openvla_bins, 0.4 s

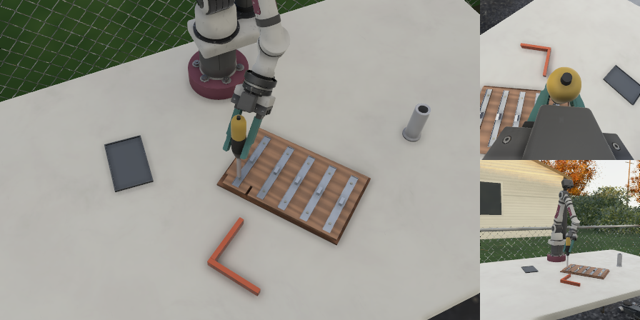R -9 -24 1113, -31 88 35, -87 -42 28, 33. Camera 1071, 0 -56 -83

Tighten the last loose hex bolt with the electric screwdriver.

129 129 133 128 128 128 0
